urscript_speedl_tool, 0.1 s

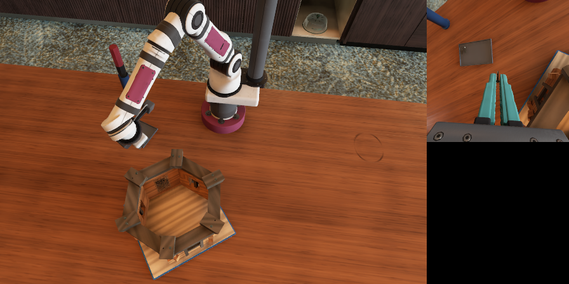R -216 754 483, -4 90 43, 75 31 -58, 6. Camera 936, 0 85 53, 100 0 0

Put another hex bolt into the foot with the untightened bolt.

speedl(in_tool([-0.035, 0.163, -0.135, -0.17, -0.32, 0.61]), a=5)
rq_move(255)
